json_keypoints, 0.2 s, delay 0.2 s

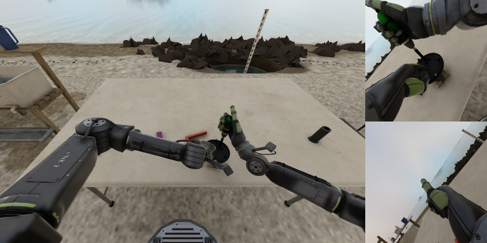R 479 -134 225, 33 92 23, 92 -37 15, 0, tips 66 95 79, 22 47 83, 5 38 73, -11 37 73, -28 43 74. L 387 -104 61, 2 -3 -100, -87 50 -3, 0, tips 33 -78 95, 29 -110 121, 5 -40 64, -9 -38 59, -22 -37 55. Base. Head 0 45. Camera 102 -1 592, 71 0 -71, 0 -100 0
{"right": {"points": [439.4, -244.3, 197.5, 469.7, -130.7, 223.5, 488.0, -138.1, 226.4], "thumb": [66.5, 94.7, 79.3], "index": [21.8, 47.3, 82.5], "middle": [5.4, 38.1, 73.3], "ring": [-11.3, 37.4, 72.5], "little": [-27.9, 43.1, 73.8]}, "left": {"points": [384.6, -100.7, 181.0, 378.6, -98.9, 60.7, 395.9, -108.9, 61.4], "thumb": [33.0, -77.7, 94.7], "index": [28.8, -109.6, 121.4], "middle": [5.4, -40.4, 64.2], "ring": [-9.5, -38.0, 58.6], "little": [-21.8, -37.1, 54.6]}, "base": [0.0, 0.0, 0.000], "head": [0.001, 0.786]}

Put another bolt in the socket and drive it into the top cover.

{"right": {"points": [440.1, -244.4, 192.4, 470.3, -130.9, 218.9, 488.7, -138.2, 221.7], "thumb": [63.8, 95.9, 79.8], "index": [21.8, 46.6, 80.9], "middle": [5.4, 39.4, 70.5], "ring": [-11.4, 38.6, 69.4], "little": [-27.9, 43.1, 72.4]}, "left": {"points": [385.2, -101.1, 174.4, 376.1, -96.6, 54.4, 393.5, -106.6, 54.4], "thumb": [33.1, -77.9, 93.8], "index": [28.0, -98.6, 124.2], "middle": [5.3, -40.2, 64.5], "ring": [-9.6, -38.4, 59.1], "little": [-21.7, -37.1, 54.5]}, "base": [0.0, -0.1, 0.000]}
